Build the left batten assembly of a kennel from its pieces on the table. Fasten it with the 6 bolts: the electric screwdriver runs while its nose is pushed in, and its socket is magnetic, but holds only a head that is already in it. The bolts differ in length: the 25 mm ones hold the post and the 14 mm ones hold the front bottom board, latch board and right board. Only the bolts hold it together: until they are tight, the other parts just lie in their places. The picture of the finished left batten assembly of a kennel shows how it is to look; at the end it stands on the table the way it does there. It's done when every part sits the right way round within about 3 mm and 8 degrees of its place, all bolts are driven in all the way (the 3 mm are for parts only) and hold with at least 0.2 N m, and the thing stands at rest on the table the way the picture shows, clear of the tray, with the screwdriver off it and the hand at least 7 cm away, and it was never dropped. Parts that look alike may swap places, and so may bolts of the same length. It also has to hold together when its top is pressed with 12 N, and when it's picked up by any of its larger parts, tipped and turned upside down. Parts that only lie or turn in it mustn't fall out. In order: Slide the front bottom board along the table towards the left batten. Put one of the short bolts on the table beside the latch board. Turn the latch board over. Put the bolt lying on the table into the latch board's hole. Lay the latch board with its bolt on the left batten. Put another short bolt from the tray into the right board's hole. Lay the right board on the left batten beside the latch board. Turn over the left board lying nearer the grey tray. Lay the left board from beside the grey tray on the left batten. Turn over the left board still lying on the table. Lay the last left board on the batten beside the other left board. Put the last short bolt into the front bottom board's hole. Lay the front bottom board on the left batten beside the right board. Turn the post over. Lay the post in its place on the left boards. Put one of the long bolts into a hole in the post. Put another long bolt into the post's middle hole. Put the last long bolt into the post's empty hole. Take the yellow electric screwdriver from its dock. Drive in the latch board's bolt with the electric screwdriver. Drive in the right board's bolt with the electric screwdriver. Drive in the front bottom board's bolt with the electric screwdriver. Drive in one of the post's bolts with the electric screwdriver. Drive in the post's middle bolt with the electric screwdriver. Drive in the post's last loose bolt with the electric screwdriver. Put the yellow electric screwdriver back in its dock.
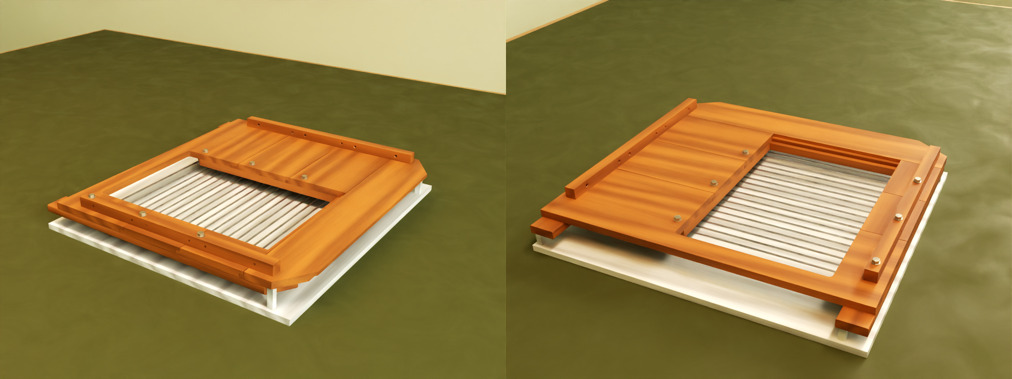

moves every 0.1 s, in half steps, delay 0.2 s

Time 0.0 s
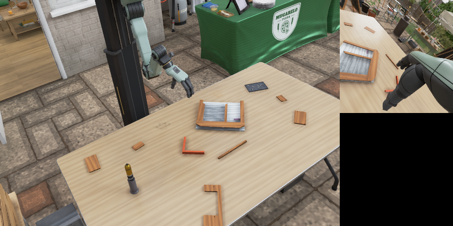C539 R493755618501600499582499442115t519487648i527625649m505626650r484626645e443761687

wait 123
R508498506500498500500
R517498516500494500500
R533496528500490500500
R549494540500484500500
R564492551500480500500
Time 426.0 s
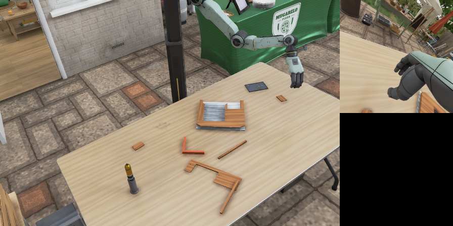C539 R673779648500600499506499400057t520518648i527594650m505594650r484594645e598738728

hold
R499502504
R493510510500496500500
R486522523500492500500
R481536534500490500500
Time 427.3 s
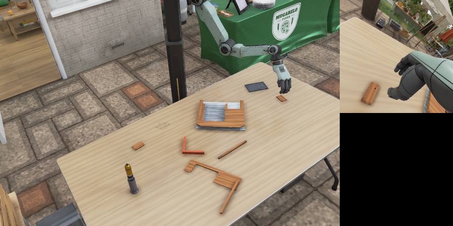C539 R661803667500600499526499404057t520518648i527594650m505594650r484594645e578760745

R493522512500496500500
R497510505
hold
hold
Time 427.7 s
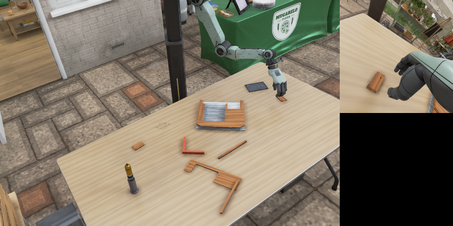C539 R658812673500600499532499405057t520518648i527594650m505594650r484594645e573763749

hold
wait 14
R505502503
R518510505
R534522509
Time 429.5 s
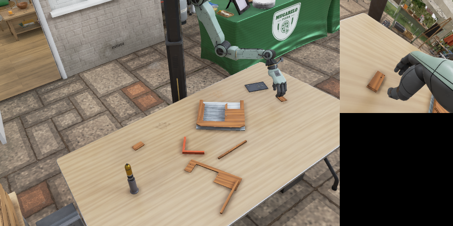C539 R657813673500600499532499405057t520518648i527594650m505594650r484594645e572764749

R546536514
R546542516500498500500
R528540511
R510532506
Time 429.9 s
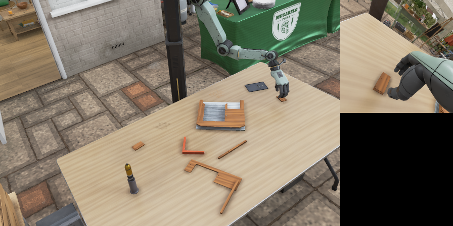C539 R664818675500600499532499405057t520518648i527594650m505594650r484594645e577761748

R501528502
R500522500r500499500
R502514499t500505500i500498500m500499500
R502506499t500509500i500496500m500498500
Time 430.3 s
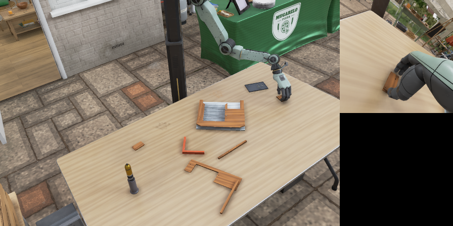C539 R668826677500600499533499405057t520518648i527594650m505594650r484594645e580759748

R500502500t500500501i500499500m500499500
Rt500499500r500499500
Rt500498500i500497500m500497500r500496500
Rt500505500m500499500
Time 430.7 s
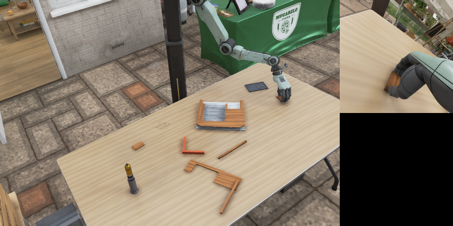C539 R668827677500600499533499405050t520523648i527592650m505593649r484594645e581759747

Rt501513498i500493499m500497499
Rt501521496i500490498m500495499r500496500
hold
Ri500491499
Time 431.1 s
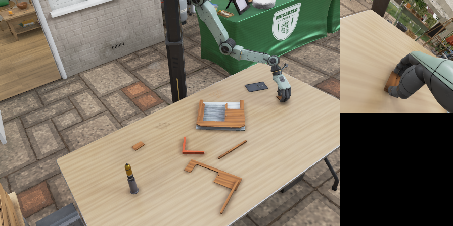C539 R668827677500600499533499405047t520524649i527589650m505592649r484590645e581759747

hold
hold
hold
hold
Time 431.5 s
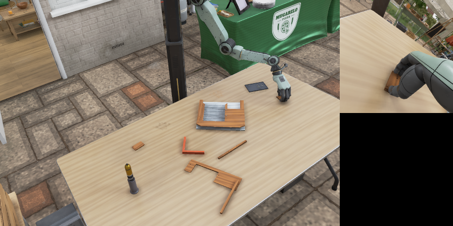C539 R668827677500600499533499405047t519525648i527589650m505593650r484587645e581759748

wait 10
R500498500
R500492500
R502476499
R500462500
R500450500
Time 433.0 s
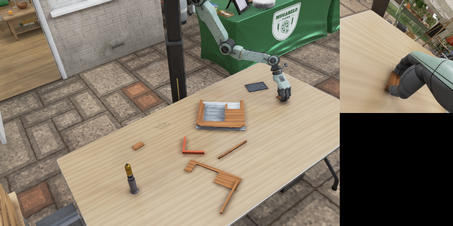C539 R668826677500600499533499405047t519525648i527589650m505593650r484587645e580760748

R500448500
R500460500
R500476500
R500488500
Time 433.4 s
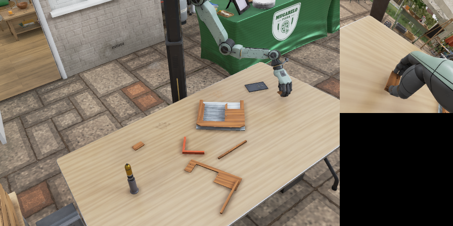C539 R668815677501600499533499405047t519525648i527589650m505593650r484587645e580760748

hold
hold
hold
hold
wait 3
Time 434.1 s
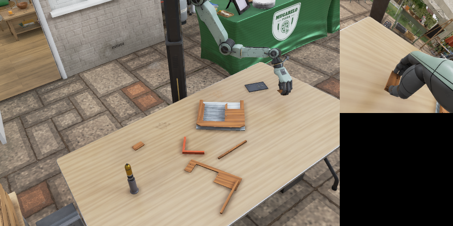C539 R668813677500600499533499405047t519525648i527589650m505593650r484587645e580760748

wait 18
R499500502500504500500
R497502505500510500500
R496504509500520500500
R493504519500532500500
R492506525500542500500
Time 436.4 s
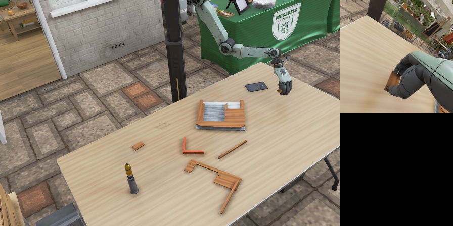C539 R668813677500600499529499404047t519525648i527589650m505593650r484587645e580760748

R489510528500550500500
R490512530501552502500
R490514530501552502500
R489514528501552502500
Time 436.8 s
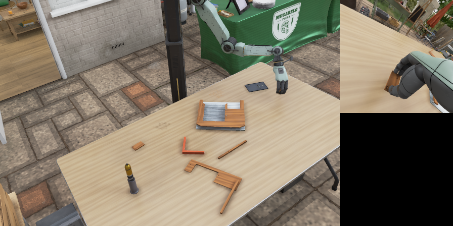C539 R666815682501600499499499400047t519525648i527589650m505593650r484587645e584758750

R488516530501552502500
R488516530500552500500
R488518530500552500500
R489520528502550501500
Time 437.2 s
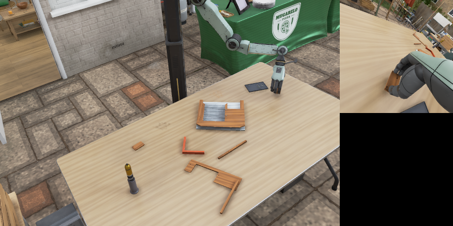C539 R663818688500600499460499409047t519525648i527589650m505593650r484587645e592753751

R490522524502544501500
R491522519501534502500
R495520512501522502500
R498516507502510499500
